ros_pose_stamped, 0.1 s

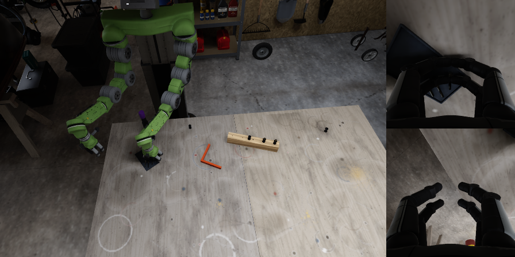R 560 -372 136, 0 0 -100, 50 87 -1, 28, tips 18 -22 147, 18 22 147, -18 22 147, -18 -22 147. L 556 -54 4, -8 3 -100, 28 96 1, 0, tips 18 7 130, 18 -5 130, -18 -8 130, -18 7 130. Base. Camera 1278 241 1286, -59 -3 -81, 4 100 -7
right_pose: {position: {x: 0.5595, y: -0.3716, z: 0.1363}, orientation: {x: -0.257, y: -0.966, z: 0.003, w: 0.001}}
right_gripper: {position: 0.0283}
right_thumb: {thumb_x: 0.0184, thumb_y: -0.0224, thumb_z: 0.1468}
right_index: {index_x: 0.0184, index_y: 0.0219, index_z: 0.1465}
right_middle: {middle_x: -0.0184, middle_y: 0.0219, middle_z: 0.1465}
right_ring: {ring_x: -0.0184, ring_y: -0.0219, ring_z: 0.1465}
left_pose: {position: {x: 0.5559, y: -0.0543, z: 0.0042}, orientation: {x: -0.139, y: -0.989, z: -0.011, w: 0.044}}
left_gripper: {position: 0.0000}
left_thumb: {thumb_x: 0.0184, thumb_y: 0.0071, thumb_z: 0.1297}
left_index: {index_x: 0.0184, index_y: -0.0055, index_z: 0.1297}
left_middle: {middle_x: -0.0184, middle_y: -0.0078, middle_z: 0.1301}
left_ring: {ring_x: -0.0184, ring_y: 0.0070, ring_z: 0.1303}
base: {forward: 0.0000, left: 0.0000, turn_left: 0.000}

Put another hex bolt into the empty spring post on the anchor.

right_pose: {position: {x: 0.5597, y: -0.3714, z: 0.1364}, orientation: {x: -0.257, y: -0.966, z: 0.003, w: 0.001}}
right_thumb: {thumb_x: 0.0184, thumb_y: -0.0220, thumb_z: 0.1465}
right_index: {index_x: 0.0184, index_y: 0.0222, index_z: 0.1466}
right_middle: {middle_x: -0.0184, middle_y: 0.0222, middle_z: 0.1466}
right_ring: {ring_x: -0.0184, ring_y: -0.0222, ring_z: 0.1466}
left_pose: {position: {x: 0.5560, y: -0.0550, z: 0.0052}, orientation: {x: -0.139, y: -0.989, z: -0.011, w: 0.045}}
left_thumb: {thumb_x: 0.0184, thumb_y: 0.0057, thumb_z: 0.1291}
left_index: {index_x: 0.0184, index_y: -0.0017, index_z: 0.1275}
left_middle: {middle_x: -0.0184, middle_y: -0.0032, middle_z: 0.1276}
left_ring: {ring_x: -0.0184, ring_y: 0.0019, ring_z: 0.1276}
